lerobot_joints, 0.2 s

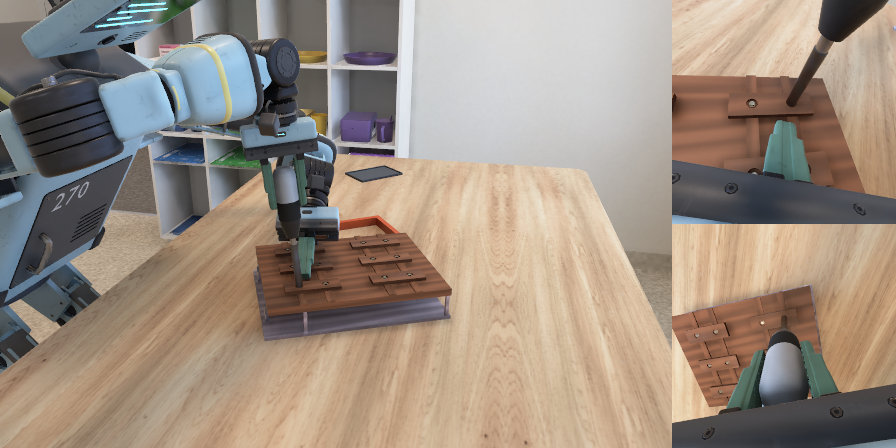R joints 138 22 -90 90 -82 95 -49, 543 -82 979, 11 -3 -99, -89 -46 -8, 36. L joints 108 30 -88 96 -84 33 -25, 554 -40 832, 17 -80 -57, -98 -19 -2, 0. Torso joints 323. Base. Camera 837 -894 1286, -24 90 -38, 97 25 -1
{"right_j1.pos": 138.5, "right_j2.pos": 22.1, "right_j3.pos": -89.6, "right_j4.pos": 90.0, "right_j5.pos": -81.7, "right_j6.pos": 95.5, "right_j7.pos": -49.1, "right_grip.pos": 33, "left_j1.pos": 107.6, "left_j2.pos": 30.4, "left_j3.pos": -87.6, "left_j4.pos": 96.0, "left_j5.pos": -84.1, "left_j6.pos": 32.9, "left_j7.pos": -25.0, "left_grip.pos": 0, "t1.pos": 322.6, "forward.pos": 0.0, "left.pos": 0.0, "turn_left.pos": 0.0}

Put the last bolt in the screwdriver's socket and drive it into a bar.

{"right_j1.pos": 137.8, "right_j2.pos": 21.5, "right_j3.pos": -89.1, "right_j4.pos": 86.0, "right_j5.pos": -80.3, "right_j6.pos": 96.0, "right_j7.pos": -51.9, "right_grip.pos": 24, "left_j1.pos": 106.7, "left_j2.pos": 29.0, "left_j3.pos": -89.4, "left_j4.pos": 93.9, "left_j5.pos": -84.3, "left_j6.pos": 34.6, "left_j7.pos": -25.4, "left_grip.pos": 0, "t1.pos": 321.9, "forward.pos": -0.1, "left.pos": 0.0, "turn_left.pos": 0.0}
